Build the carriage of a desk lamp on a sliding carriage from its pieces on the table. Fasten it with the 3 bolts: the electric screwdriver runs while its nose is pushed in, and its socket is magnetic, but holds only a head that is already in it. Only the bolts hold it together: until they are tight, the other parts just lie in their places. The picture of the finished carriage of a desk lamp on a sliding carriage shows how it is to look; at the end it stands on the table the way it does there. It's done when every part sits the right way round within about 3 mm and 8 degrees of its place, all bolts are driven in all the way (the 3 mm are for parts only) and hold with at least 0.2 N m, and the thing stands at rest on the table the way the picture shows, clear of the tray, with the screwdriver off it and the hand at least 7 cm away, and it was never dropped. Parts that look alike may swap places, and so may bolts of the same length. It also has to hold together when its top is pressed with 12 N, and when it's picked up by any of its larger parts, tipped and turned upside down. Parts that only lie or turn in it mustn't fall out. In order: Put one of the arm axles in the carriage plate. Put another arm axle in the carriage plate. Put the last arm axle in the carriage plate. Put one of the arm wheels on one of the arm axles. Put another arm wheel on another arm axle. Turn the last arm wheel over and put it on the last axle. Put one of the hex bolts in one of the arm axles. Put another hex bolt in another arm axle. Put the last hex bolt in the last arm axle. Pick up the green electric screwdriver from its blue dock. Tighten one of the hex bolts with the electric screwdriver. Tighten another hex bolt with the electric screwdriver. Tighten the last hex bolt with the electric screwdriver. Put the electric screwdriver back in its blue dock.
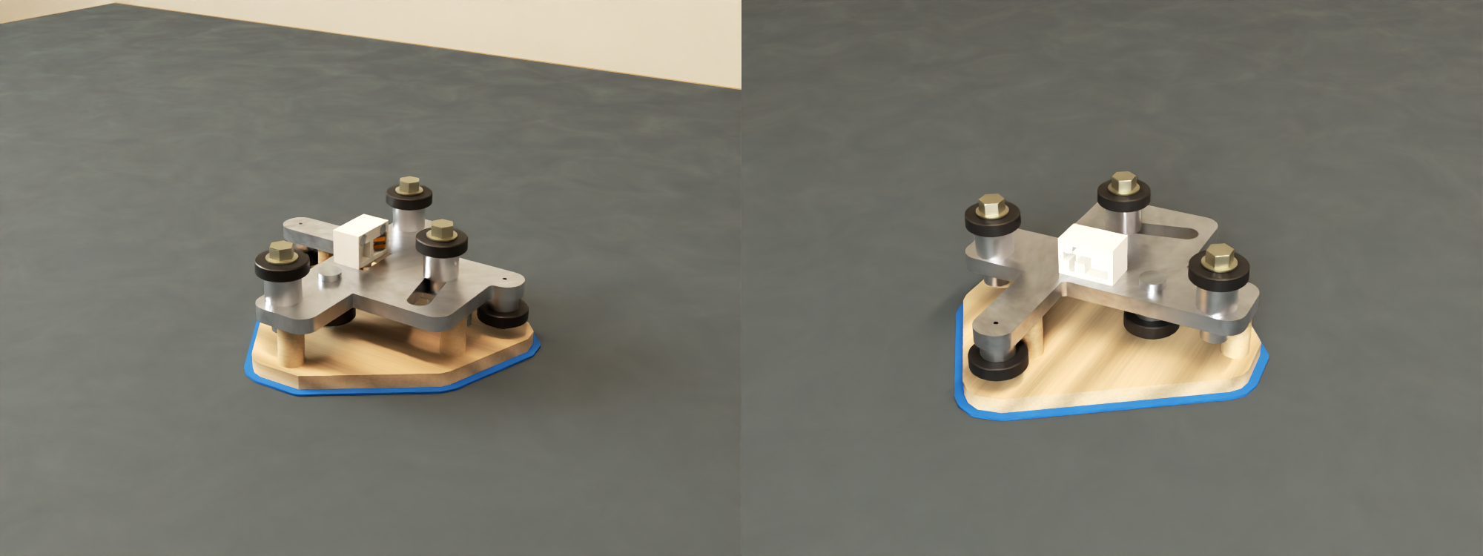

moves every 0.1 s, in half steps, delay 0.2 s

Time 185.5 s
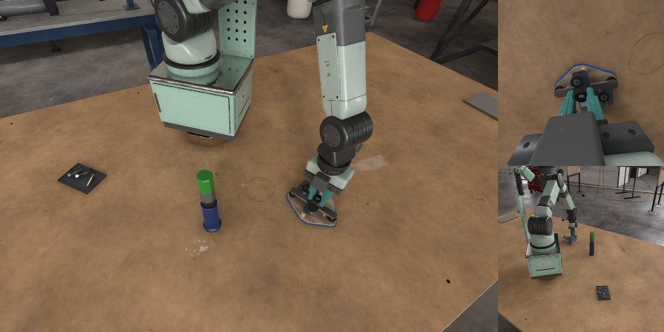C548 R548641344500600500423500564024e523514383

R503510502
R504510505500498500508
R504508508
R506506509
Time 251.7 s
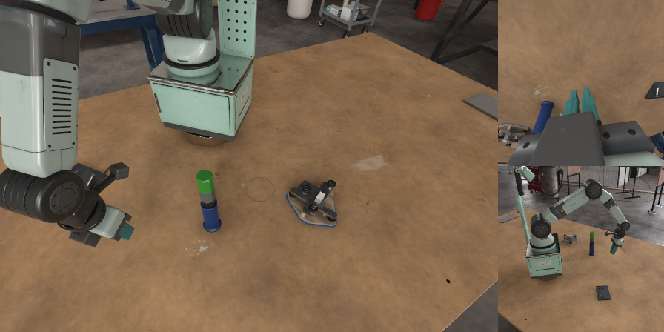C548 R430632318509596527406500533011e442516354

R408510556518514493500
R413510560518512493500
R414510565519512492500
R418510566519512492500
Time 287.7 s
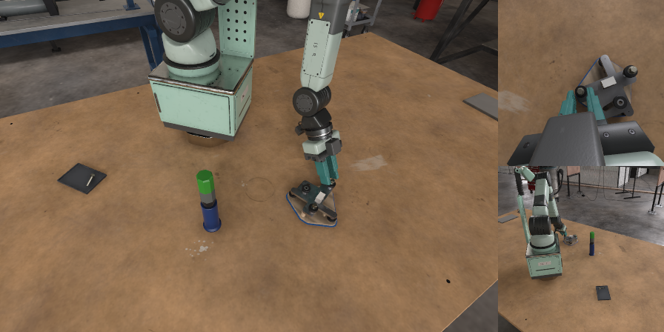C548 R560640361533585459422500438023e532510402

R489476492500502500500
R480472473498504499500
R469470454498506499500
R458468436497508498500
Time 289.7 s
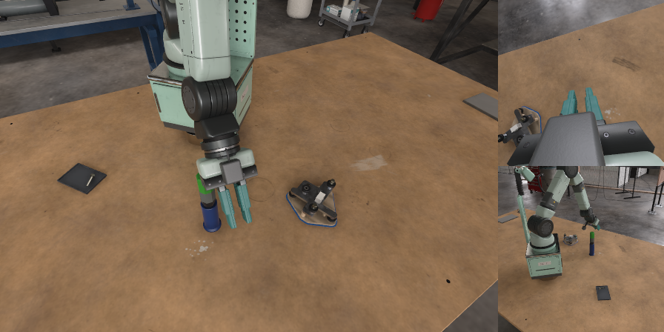C548 R492609309522578442407500464019e475489376

R399512495497510498500
R399516502496510499500
R394518508496510499500
R398522514496510499500
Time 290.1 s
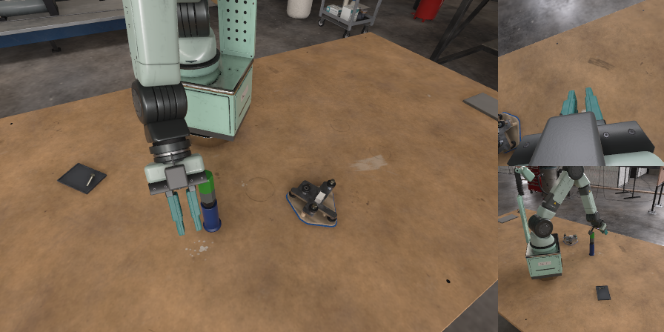C548 R470611307519576438404500471019e464491372

R397528518496512499500
R399532525496510499500
R400534530496510499500
R403532537496510499500
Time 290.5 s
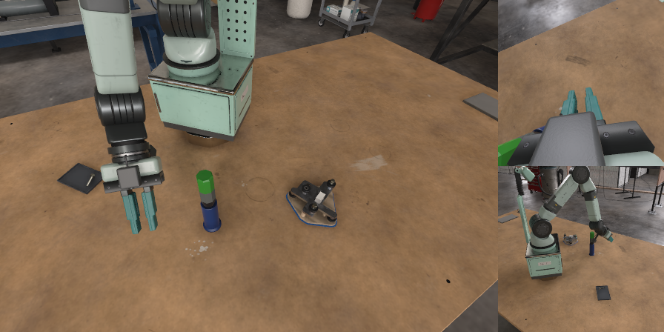C548 R445617311514574434402500479019e452496367

R406530542496510499500
R411530549496510499500
R412532554497512500500e440536490
R417532561497512500500
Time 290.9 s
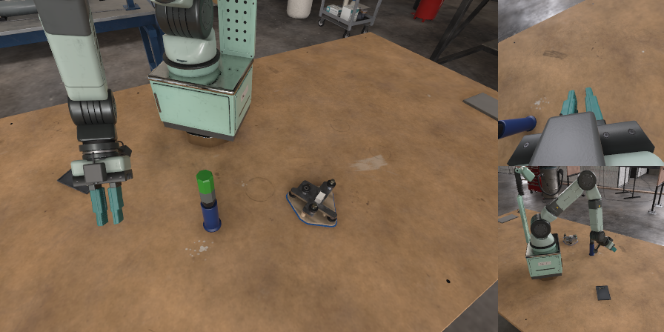C548 R424624320509571431401500487019e437503365

R421532566496510499500
R426534569496510499500
R434532568496510499500e434546505
R435534577496512499500
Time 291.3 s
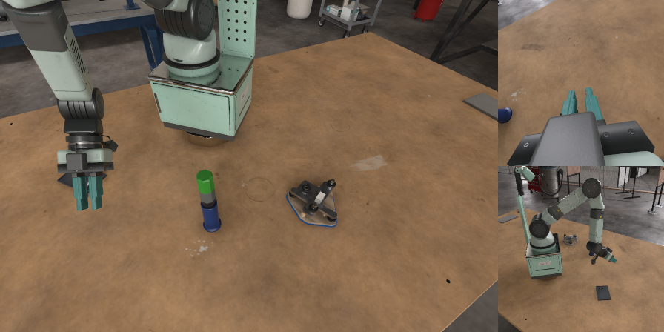C548 R409630332504570428400500494019e422511365

R441532579496512499500
R447534585496512502500
R451536589496512502500
R461534583496510499500
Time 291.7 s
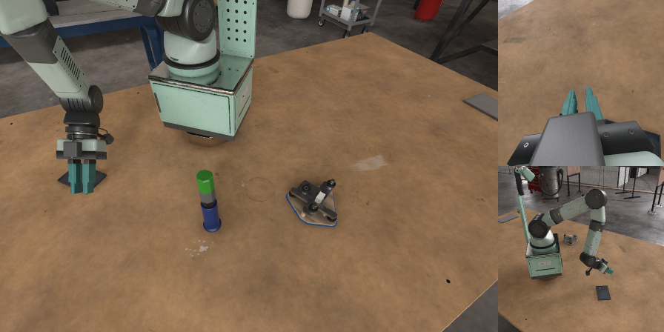C548 R396637349498567426400500503019e407522369

R471528573496508499500e443552530
R480520557497508500500
R488514536
R493508520
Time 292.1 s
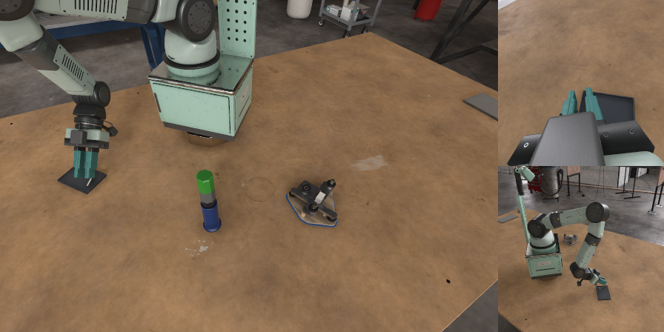C548 R388644366493565424400500510019e395533375

hold
hold
R500500500
hold
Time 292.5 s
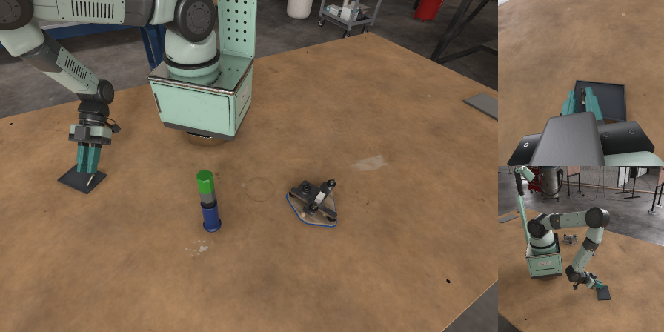C548 R387645369492565424401500511019e393534376

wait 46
R500506500
R500514500
R500522500
R497524500
R497520500
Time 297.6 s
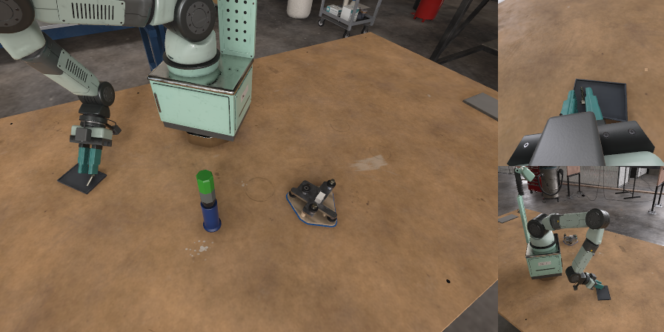C548 R387648369492565424401500511019e392537376

R500510500
hold
hold
R500500500498500499481
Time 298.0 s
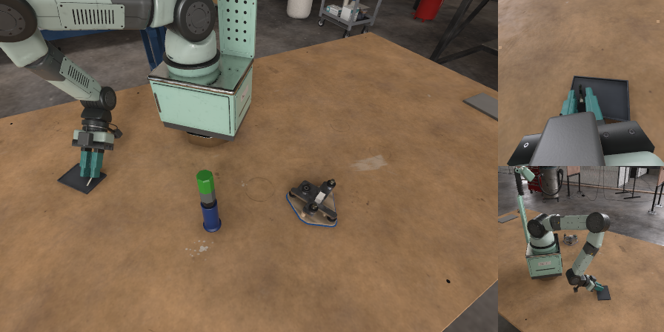C548 R386651370492565424401500511019e391540376

hold
hold
hold
hold
hold
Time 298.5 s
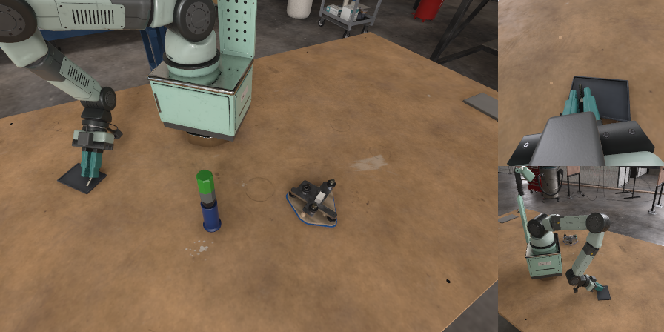C548 R386651370492564424401501511013e391540377

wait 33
R500498500
R501492498
R503484492502502501500
R507474478507504500500
R512466457514508498500
R518462436520510497500e585418453
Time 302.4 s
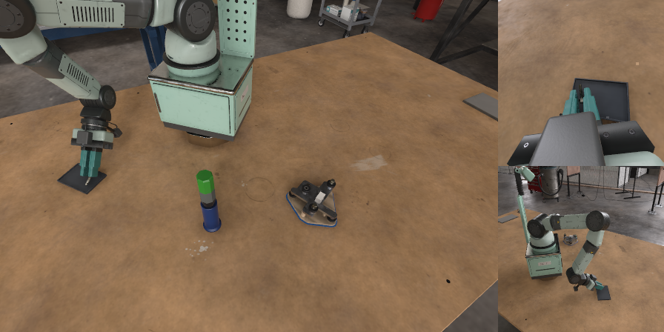C548 R387646366490567426401500513013e394535375

R528466426522512497500
R537470420525514496500
R544476418526516495500
R548480416528514493500
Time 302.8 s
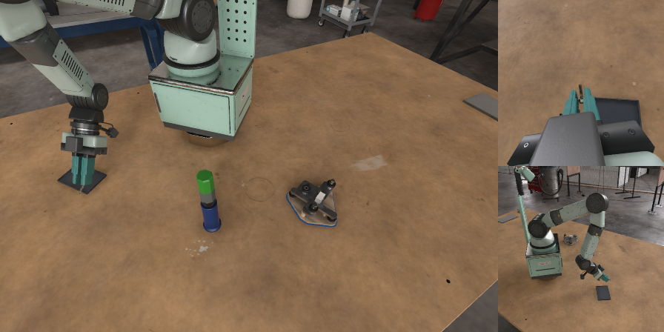C548 R393640352487577438402500521013e414517366

R559480414526514492500
R565480419526514492500
R568482429526514492500
R575484433526514492500
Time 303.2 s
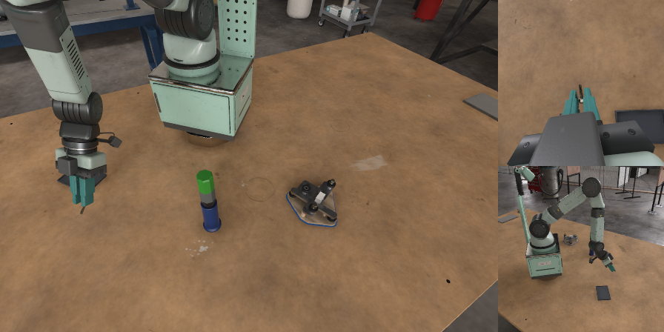C548 R407635332486590458406501533013e433505364

R577486443524514491500
R583484449523514490500
R588482456523514490500
R594482461523512490500
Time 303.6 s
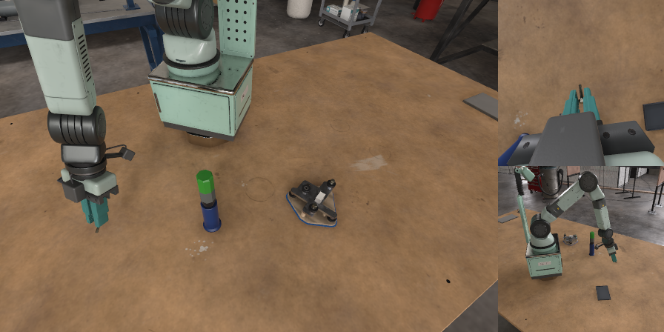C548 R422632321488596474409500542013e441501365

R598484466521512488500
R602484471522514487500
R600484477522514487500
R602482486522514487500
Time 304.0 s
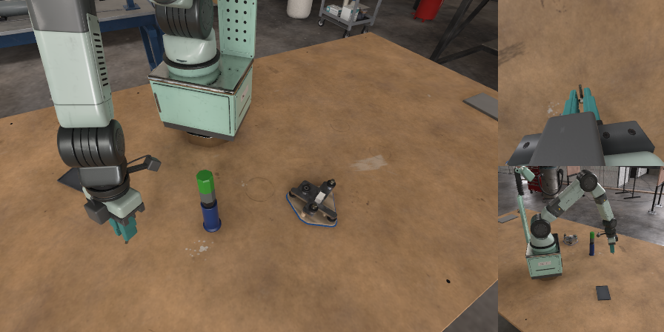C548 R443629313495599491414500551013e446502363

R605484496521512486500e518514486
R609486501519512484500
R607486507519514484500
R608486516519514484500
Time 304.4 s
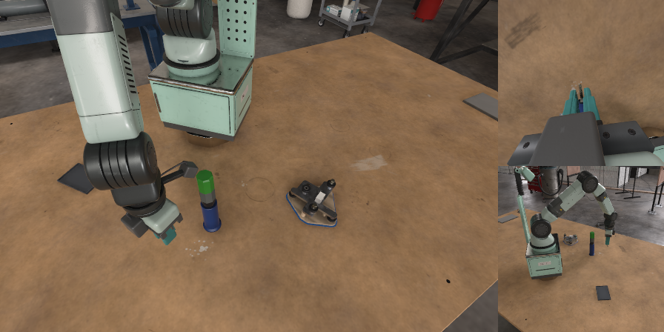C548 R468625311507599508420500561013e451505360

R610486522520514483500
R606490529520514483500
R603496536520514483500
R602504544519514482500
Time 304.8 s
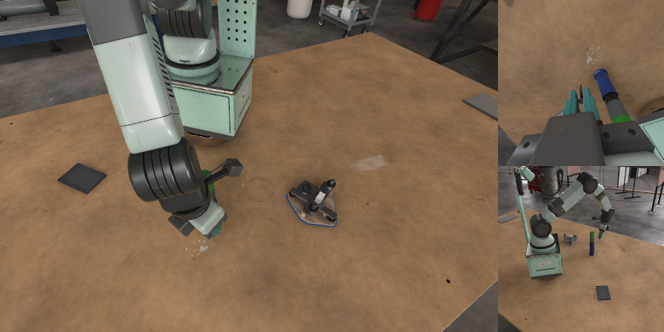C548 R489622316518596520426500568013e457508357

R599512549516514482500
R597520555516514482500
R593522557517514480500e499532482
R586522559516514479500
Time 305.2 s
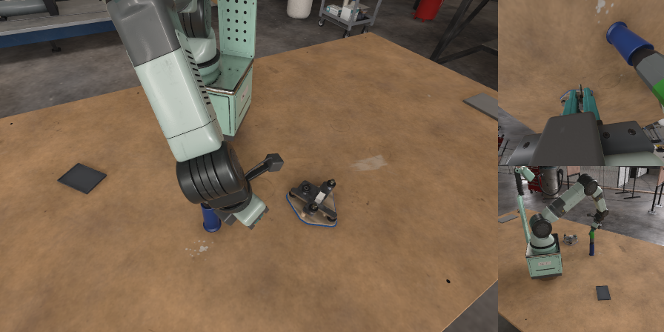C548 R511625326533590529434500575013e460512354

R583522567516514479500
R579524574516514479500
R572524574514514478500
R560522567513512480500
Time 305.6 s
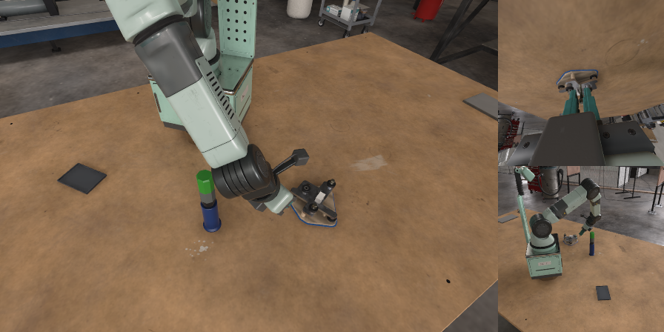C548 R529630340549580535442500581013e459519350

R543516552511510486500
R528510536507506490500
R517506518502504494500
hold
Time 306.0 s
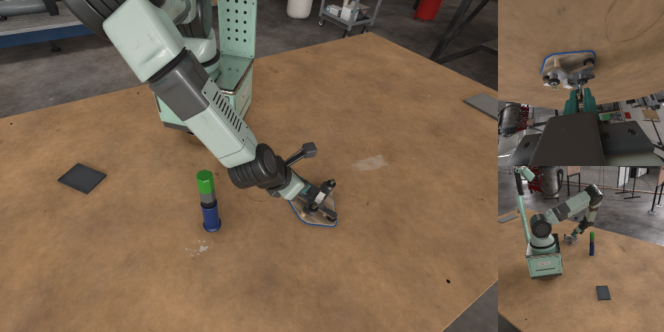C548 R540633352561570537448500586013e456528347

R500500503501500498500
hold
hold
hold
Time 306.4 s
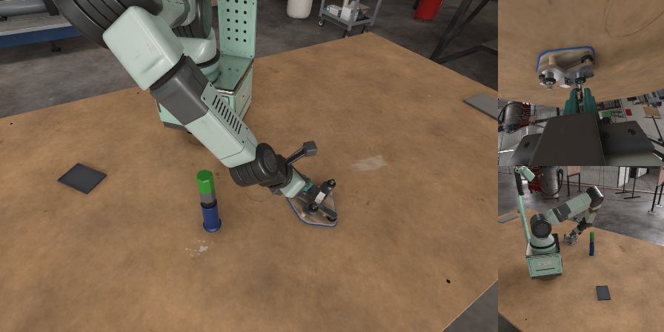C548 R540633353562569537448500586013e455529346

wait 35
R500500500498500503500
R500500503497500508500
R502500504495500514500
R505500504492500521500
R505502504489500524500
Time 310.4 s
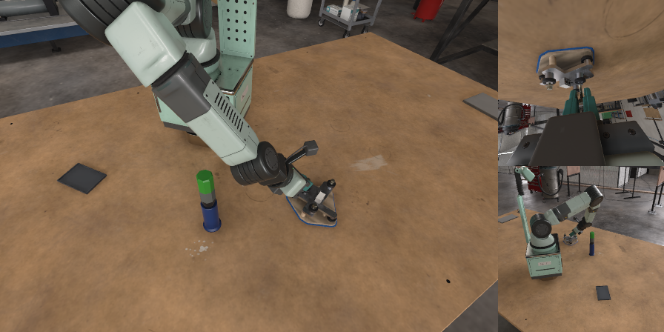C548 R540634353559572536449499586013e459525347

R505502504489500524500
R505500504488500526500
R505500504488500526500
R503500502489500524500
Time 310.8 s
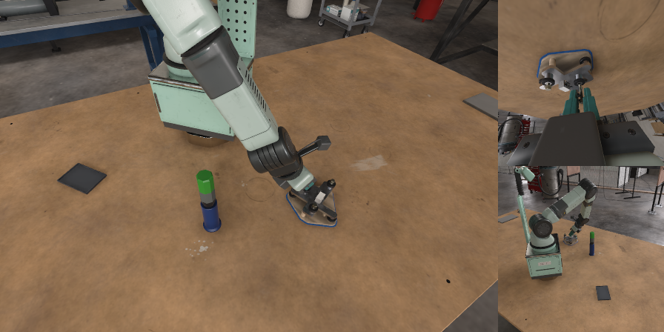C548 R541634354545584530449497586013e475515354

R503500502489500524500
R503500502490500520500
R503502502493502512500
R502504501
